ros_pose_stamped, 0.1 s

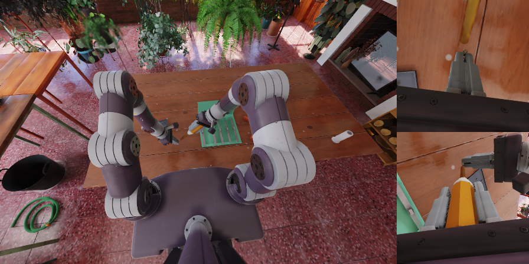R 378 -29 956, -1 64 -77, 0 77 64, 35. L 372 87 841, -1 -41 -91, -100 0 1, 2. Base. Camera 9 -8 1570, 49 -6 -87, -12 -99 0
right_pose: {position: {x: 0.3785, y: -0.0292, z: 0.9562}, orientation: {x: 0.000, y: -0.939, z: -0.343, w: 0.004}}
right_gripper: {position: 0.0352}
left_pose: {position: {x: 0.3722, y: 0.0869, z: 0.8412}, orientation: {x: 0.691, y: -0.691, z: 0.147, w: 0.153}}
left_gripper: {position: 0.0016}
base: {forward: 0.0000, left: 0.0000, turn_left: 0.000}

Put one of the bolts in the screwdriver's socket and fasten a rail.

right_pose: {position: {x: 0.3779, y: -0.0258, z: 0.9527}, orientation: {x: 0.000, y: -0.939, z: -0.344, w: 0.002}}
right_gripper: {position: 0.0252}
left_pose: {position: {x: 0.3721, y: 0.0871, z: 0.8410}, orientation: {x: 0.690, y: -0.692, z: 0.147, w: 0.154}}
left_gripper: {position: 0.0000}
base: {forward: -0.0001, left: 0.0001, turn_left: 0.000}
